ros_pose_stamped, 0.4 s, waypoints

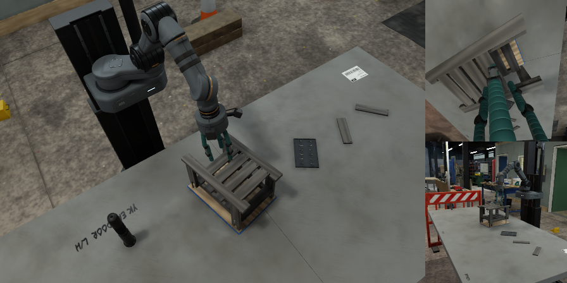R 552 180 236, 15 3 -99, -89 -43 -14, 61. Base. Camera 1176 -146 1242, -54 26 -80, 53 84 -8
pose: {position: {x: 0.5519, y: 0.1798, z: 0.2358}, orientation: {x: -0.844, y: 0.531, z: -0.053, w: 0.052}}
gripper: {position: 0.0614}
base: {forward: 0.0000, left: 0.0000, turn_left: 0.000}

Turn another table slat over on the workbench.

pose: {position: {x: 0.5637, y: 0.1894, z: 0.2469}, orientation: {x: -0.958, y: 0.281, z: -0.056, w: 0.030}}
gripper: {position: 0.0749}
base: {forward: 0.0000, left: -0.0003, turn_left: 0.000}
